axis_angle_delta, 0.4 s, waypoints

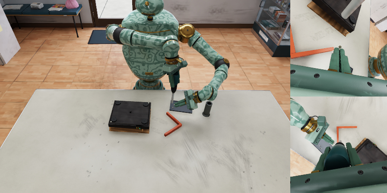R 544 141 307, 16 19 -97, 77 -64 0, 37. L 501 173 102, -13 -79 -59, -91 -15 40, 2. Base. Camera 1397 14 991, -73 -3 -68, -3 100 0

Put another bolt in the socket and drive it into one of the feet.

right position: -0.1 0.0 0.1; gripper: 2.7
left position: 2.7 -2.1 1.8; rotation: -0.77 -0.55 -0.33 28.8; gripper: 0.0
base: 0.0 0.0 0.0
